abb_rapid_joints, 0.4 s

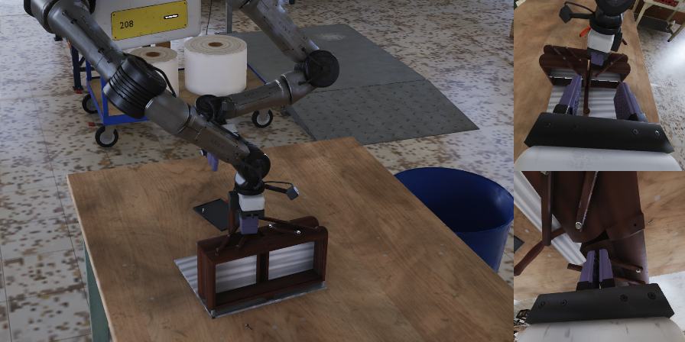R joints 74 -1 -127 73 84 -51 -165, 467 36 180, 0 0 -100, 91 -41 0, 5. L joints 34 37 -108 126 -47 -84 -84, 308 81 274, 90 -25 -36, -27 -96 0, 54. Torso joints 581. Base. Camera 1778 -906 1174, -71 52 -46, 58 81 2
T_ROB_R: MoveAbsJ [74.3,-0.5,-126.8,72.6,83.6,-51.3,-165.4], vmax, fine, tool0;
T_ROB_R: g_MoveTo 5.1;
T_ROB_L: MoveAbsJ [34.2,37.4,-108.4,125.9,-47.1,-83.5,-83.6], vmax, fine, tool0;
T_ROB_L: g_MoveTo 54.1;
Set_torso [581.3];
Set_base [0.0,0.0,0.0];

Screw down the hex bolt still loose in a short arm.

T_ROB_R: MoveAbsJ [74.3,-0.5,-126.8,72.5,83.7,-51.3,-165.4], vmax, fine, tool0;
T_ROB_R: g_MoveTo 0.0;
Set_base [0.0,-0.1,0.0];
